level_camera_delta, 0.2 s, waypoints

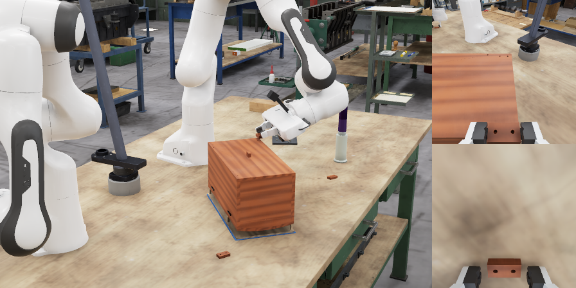R -499 739 1097, 0 100 0, -46 0 89, 43. L 137 561 1802, -91 34 -23, -25 0 97, 30. Camera 757, 0 32 95, 100 1 0

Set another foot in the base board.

R500504500500500500500 L494502498499500499470
